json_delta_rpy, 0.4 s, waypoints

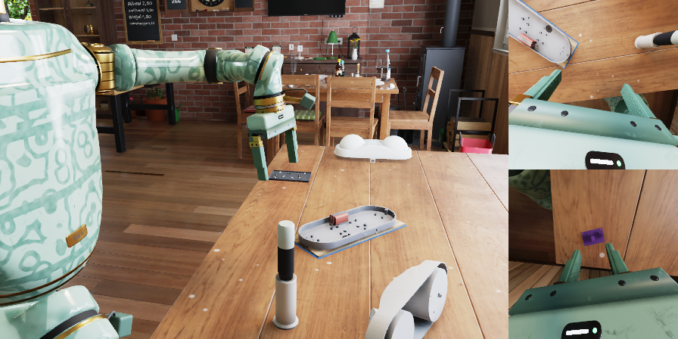R 412 -341 88, -5 18 -98, 95 32 0, 45. L 488 249 248, 15 0 -99, -37 -93 -5, 110. Base. Camera 658 -627 542, -24 92 -32, 97 24 -2

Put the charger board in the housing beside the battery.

{"right": {"position": {"x": 0.7, "y": -0.2, "z": -0.6}, "rotation": {"roll": 0.0, "pitch": -0.1, "yaw": -0.1}, "grip": 0.15}, "left": {"position": {"x": 0.0, "y": 0.0, "z": -0.1}}, "base": {"forward": 0.0, "left": -0.1, "turn_left": 0.0}}
